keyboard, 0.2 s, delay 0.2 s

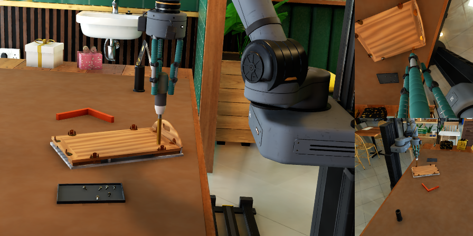R -23 334 1424, -3 100 0, 62 1 78, 37. Base. Camera 528, 2 28 96, 100 -6 0

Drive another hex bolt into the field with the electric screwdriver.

> d1 r6 w2 x17
